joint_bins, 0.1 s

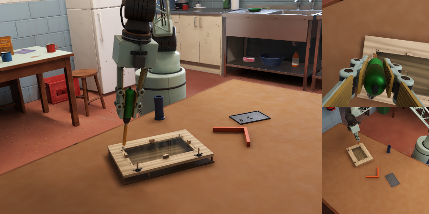R joints 111 42 80 -14 63 -18, -351 -786 184, -17 14 -98, 98 7 -16, 31. Torso joints 5. Base. Camera -536 -1809 574, 26 90 -35, 95 -30 -5

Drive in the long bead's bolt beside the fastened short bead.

127 129 128 126 129 130 29 128 128 128 128
